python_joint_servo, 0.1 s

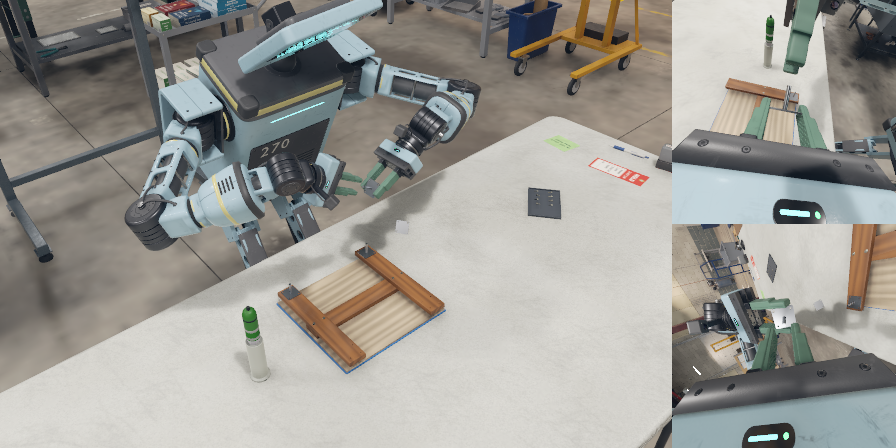R joints 101 48 -63 113 -65 56 -122, 461 -57 324, 0 86 -51, 0 -51 -86, 21. L joints 102 41 -71 112 108 -48 -28, 461 0 289, 0 -86 -51, -100 0 -1, 37. Torso joints 413. Base. Camera 1409 -801 1122, -65 47 -60, 61 79 -4
right.servo_j([1.761, 0.837, -1.100, 1.980, -1.129, 0.970, -2.132])
right.gripper.move(0.021)
left.servo_j([1.775, 0.711, -1.232, 1.962, 1.884, -0.845, -0.491])
left.gripper.move(0.037)
torso.move(0.413)
base.move(0.000, 0.000, 0.000)

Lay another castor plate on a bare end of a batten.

right.servo_j([1.754, 0.789, -1.134, 1.986, -1.200, 0.923, -2.082])
right.gripper.move(0.018)
left.gripper.move(0.000)
